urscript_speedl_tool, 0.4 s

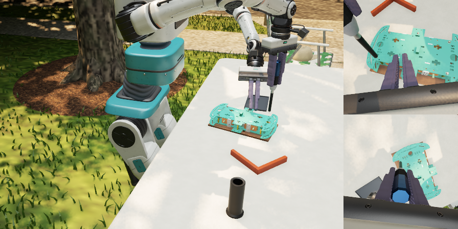R 372 466 1125, 0 100 -2, -87 -1 -50, 28. L 315 586 1158, -12 71 -69, -99 0 17, 9. Base. Camera 658, -1 47 88, 100 1 0

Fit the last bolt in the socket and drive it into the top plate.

speedl(in_tool([0.000, -0.001, 0.016, 0.00, 0.00, 0.00]), a=5) # right
rq_move(220) # right
speedl(in_tool([-0.010, 0.000, 0.009, 0.00, 0.00, 0.00]), a=5) # left
rq_move(236) # left
set_base([0.000, 0.000, 0.000])
